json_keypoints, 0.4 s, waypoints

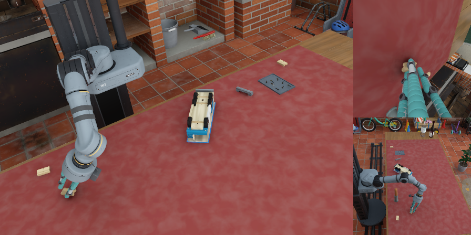R 525 -325 23, -38 -44 -82, 37 -88 30, 31. Base. Camera 1421 -242 906, -72 31 -63, 48 87 -13
{"arm": {"points": [570.2, -273.0, 121.2, 515.1, -303.0, 15.8, 534.1, -347.8, 30.9]}, "base": [0.0, 0.0, 0.000]}

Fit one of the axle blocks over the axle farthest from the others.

{"arm": {"points": [568.1, -272.8, 161.2, 514.8, -306.4, 57.0, 530.2, -343.0, 69.2]}, "base": [0.0, -0.1, 0.000]}
